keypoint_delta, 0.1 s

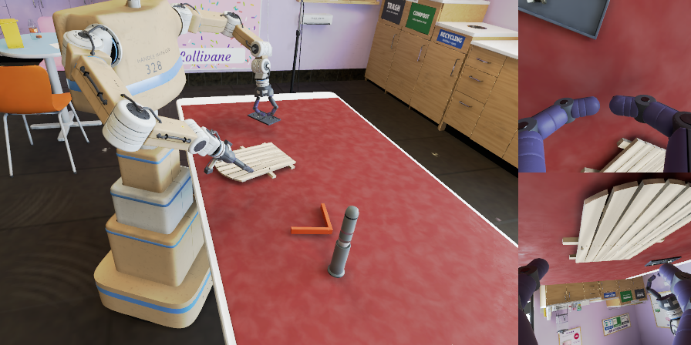R -37 651 1045, 42 65 64, -73 -18 66, 110, tips 0 -64 146, 0 63 147. L 77 691 1517, 17 97 -15, 93 -21 -30, 8, tips 0 13 130, 0 -12 130. Base. Camera 758, 3 56 83, 100 -6 0

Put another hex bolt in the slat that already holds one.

R500500500t500500500i500500500 L506508522487505510490502534t500500500i500499500 B500500500
